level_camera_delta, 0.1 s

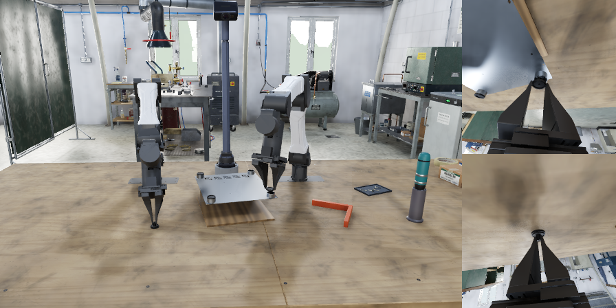R -229 482 978, 12 84 -53, 98 -1 19, 7. L 121 388 1025, -14 95 -30, 91 0 -41, 26. Camera 502, 0 27 96, 100 0 0

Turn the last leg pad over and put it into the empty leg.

R500500500500500500496 L501502499499504499498
